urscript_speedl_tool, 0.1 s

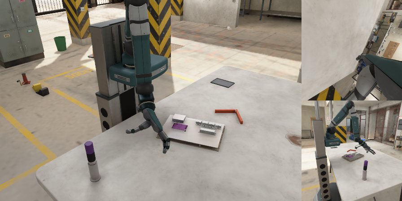R -50 629 800, -49 50 -71, 87 35 -35, 96, tips 15 -36 106, 21 130 107, 4 130 108. Base. Camera 815, -2 48 88, 100 4 0

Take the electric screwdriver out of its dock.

speedl(in_tool([0.029, -0.192, 0.125, 0.40, -0.20, -0.29]), a=5)
rq_move(0)
set_thumb([0.000, 0.000, 0.000])
set_index([0.000, 0.000, 0.000])
set_middle([0.000, 0.000, 0.000])
set_base([0.000, 0.000, 0.00])
